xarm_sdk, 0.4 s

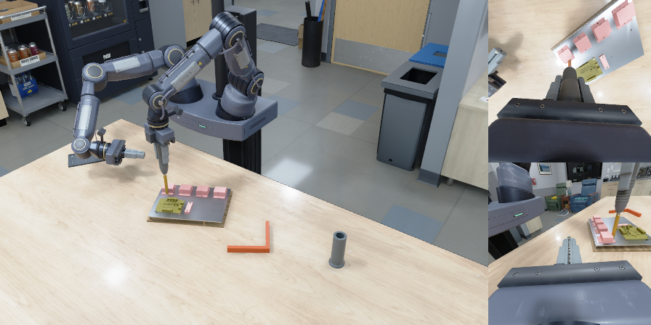R 462 -1 101, -56 82 -13, 82 57 -1, 2. L 516 178 183, 1 -1 -100, 18 98 -1, 31. Base. Camera 1390 1195 1007, -67 -51 -54, -60 80 -2
right.set_servo_cartesian([462.0, -0.7, 101.0, -176.4, -82.7, 121.0])
right.set_gripper_position(13)
left.set_servo_cartesian([516.0, 178.1, 183.0, -179.4, 0.9, 169.5])
left.set_gripper_position(241)
base.move(0.0, 0.0, 0.0)

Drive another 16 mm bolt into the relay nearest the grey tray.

right.set_servo_cartesian([462.1, -0.6, 100.9, -176.3, -82.7, 120.9])
right.set_gripper_position(2)
left.set_servo_cartesian([514.9, 178.6, 185.3, -179.3, 0.8, 171.8])
left.set_gripper_position(0)
base.move(-0.1, 0.0, 0.0)
